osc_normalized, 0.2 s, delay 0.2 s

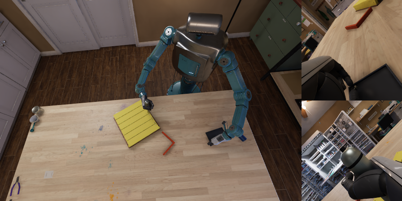R 641 18 199, -21 98 -3, 98 21 -3, 0, tips 35 64 103, 20 37 68, 6 37 68. L 538 499 3, 5 -2 -100, -92 38 -6, 3, tips 18 -34 106, 18 -61 108, 6 -43 74. Base. Camera 955 301 1157, -32 -32 -89, -62 78 -6

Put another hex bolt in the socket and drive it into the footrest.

[0.000, 0.000, 0.000, 0.000, 0.000, 0.000, 1.00, 0.000, 0.000, 0.000, 0.000, 0.000, 0.000, 0.000, 0.000, 0.000, -0.008, 0.001, -0.030, 0.000, 0.000, 0.000, 0.93, 0.000, 0.000, 0.000, 0.000, 0.000, 0.000, 0.000, 0.000, 0.000, 0.000, 0.000, 0.000]
